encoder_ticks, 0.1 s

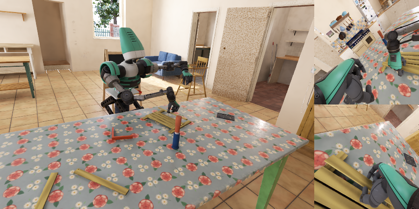R joints 71 3 -51 68 62 -88 -41, 550 62 794, -1 -23 -97, 0 97 -23, 15, tips 17 26 106, 17 67 108, 7 45 62, -10 43 55, -22 42 51. L joints 98 78 -69 114 95 -53 2, 549 239 1008, 22 -16 -96, -79 55 -27, 25, tips 16 -19 106, 17 -74 107, 6 -43 74, -10 -40 66, -21 -39 60. Torso joints 168. Base. Camera 1343 -1031 1424, -61 70 -38, 74 67 6
2854,2087,1465,2827,2749,1044,1583,15,17,26,106,17,67,108,7,45,62,-10,43,55,-22,42,51,3163,2939,1260,3345,3125,1449,2066,25,16,-19,106,17,-74,107,6,-43,74,-10,-40,66,-21,-39,60,168,0,0,2048

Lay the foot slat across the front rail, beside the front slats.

2845,2088,1462,2826,2745,1057,1578,0,18,31,105,19,61,106,7,45,62,-10,44,55,-21,42,51,3163,2940,1260,3345,3126,1450,2066,25,16,-19,106,17,-74,107,6,-43,74,-10,-40,66,-21,-39,59,168,0,0,2048
